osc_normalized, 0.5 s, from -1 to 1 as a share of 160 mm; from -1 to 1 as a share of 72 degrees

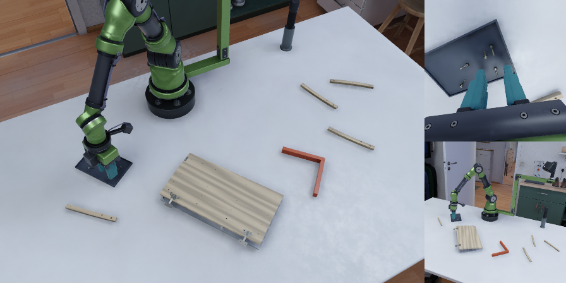R 204 -283 37, 2 -5 -100, 92 39 0, 29. Camera 854 -260 967, -53 26 -81, 45 90 0

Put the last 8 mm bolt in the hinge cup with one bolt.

[-0.001, -0.001, -0.025, -0.002, -0.004, 0.000, 0.76]
